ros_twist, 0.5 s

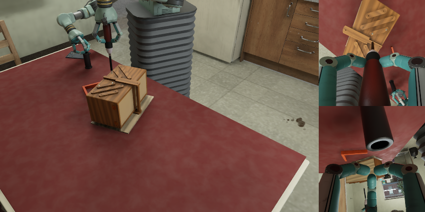R 508 25 133, -33 68 -65, -86 7 51, 9, tips 0 -13 133, 11 6 132, -11 6 133. L 441 477 369, 3 4 -100, 97 23 4, 26, tips 0 23 132, 18 -9 132, -18 -8 132. Base. Camera 634 1547 835, -29 -74 -61, -93 37 -1

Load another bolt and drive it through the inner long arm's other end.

right_twist: {linear: {x: 0.030, y: -0.099, z: -0.025}, angular: {x: -0.16, y: -0.52, z: 0.43}}
right_gripper: {position: 0.011}
right_thumb: {thumb_x: 0.000, thumb_y: -0.002, thumb_z: 0.000}
right_index: {index_x: 0.000, index_y: 0.000, index_z: 0.000}
right_middle: {middle_x: -0.003, middle_y: 0.000, middle_z: -0.001}
left_twist: {linear: {x: -0.022, y: 0.073, z: -0.051}, angular: {x: -0.04, y: 0.03, z: -0.07}}
left_gripper: {position: 0.012}
left_thumb: {thumb_x: 0.000, thumb_y: 0.000, thumb_z: 0.000}
left_index: {index_x: 0.000, index_y: 0.000, index_z: 0.000}
left_middle: {middle_x: 0.000, middle_y: 0.000, middle_z: 0.000}
cmd_vel: {linear: {x: 0.000, y: 0.000}, angular: {z: 0.000}}
